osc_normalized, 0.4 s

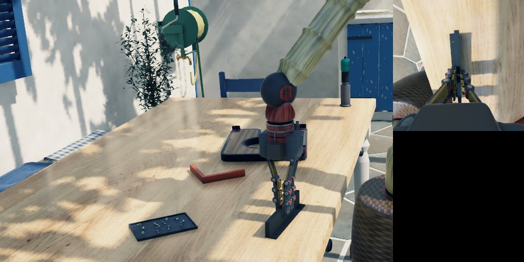R 328 249 43, 0 0 -100, 99 -13 0, 8. Base. Camera 20 1516 591, 36 -89 -26, -93 -36 -8

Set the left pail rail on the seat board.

[-0.001, -0.005, 0.141, 0.000, 0.000, 0.000, 1.00, 0.000, 0.000, 0.000]
